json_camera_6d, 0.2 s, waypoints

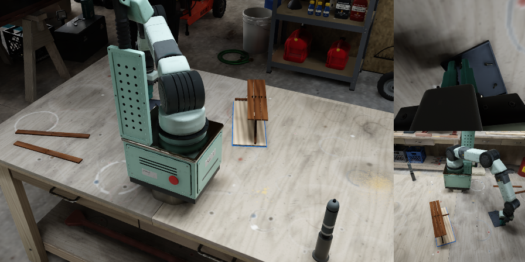R -220 -161 1896, 0 83 56, 88 27 -39, 10. Camera 1003, -1 -81 -58
{"arm": {"position": [-0.220, -0.161, 1.896], "rotation": [0.477, -0.494, 0.727, 0.879, 0.270, -0.393], "gripper": 0.010}}

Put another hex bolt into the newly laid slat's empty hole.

{"arm": {"position": [-0.224, -0.158, 1.892], "rotation": [0.477, -0.493, 0.727, 0.879, 0.270, -0.394], "gripper": 0.010}}
